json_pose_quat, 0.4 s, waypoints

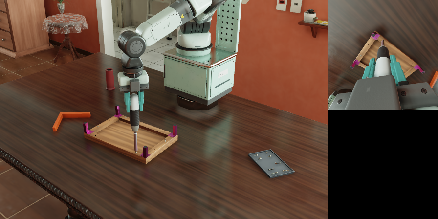R 522 113 207, 0 -1 -100, 80 -60 0, 33. Camera 1365 983 815, -67 -58 -46, -65 76 0
{"arm": {"position": [0.522, 0.113, 0.207], "rotation": [0.003, 0.893, 0.450, -0.003], "gripper": 0.033}}

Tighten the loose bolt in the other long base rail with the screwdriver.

{"arm": {"position": [0.521, 0.113, 0.202], "rotation": [0.002, 0.893, 0.449, -0.003], "gripper": 0.000}}
